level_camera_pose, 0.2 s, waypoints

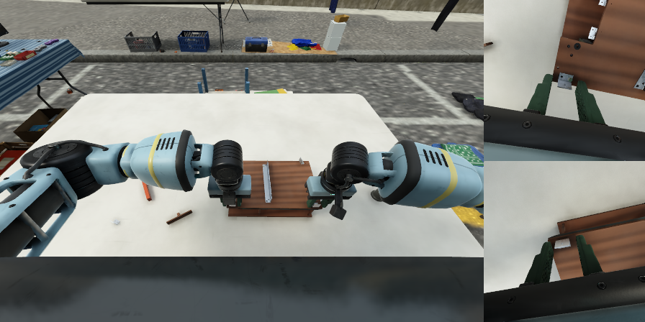R 235 506 232, 1 100 1, -100 1 0, 34. L -31 506 235, 0 100 0, 100 0 -1, 34. Base. Camera 611, 0 78 62, 100 0 0
R559627308501600501400501500034 L492626309500600500600500499034 B500500500

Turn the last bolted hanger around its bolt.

R559622309501600501400501500034 L492621309500600500600500499034
